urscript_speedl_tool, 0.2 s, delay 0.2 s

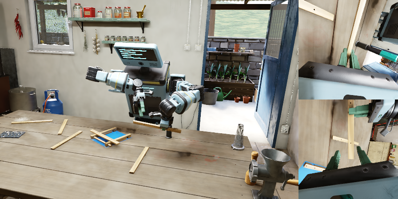R -32 473 1416, 20 71 -68, 20 -71 -68, 52. L 105 537 1329, -2 81 59, 20 -57 79, 9. Base. Camera 691, 1 26 97, 100 -3 0

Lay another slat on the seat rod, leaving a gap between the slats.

speedl(in_tool([0.000, 0.000, 0.000, 0.00, 0.00, 0.00]), a=5) # right
rq_move(135) # right
speedl(in_tool([0.119, 0.066, 0.037, -0.18, 0.28, -0.60]), a=5) # left
rq_move(255) # left
set_base([0.000, 0.000, 0.00])
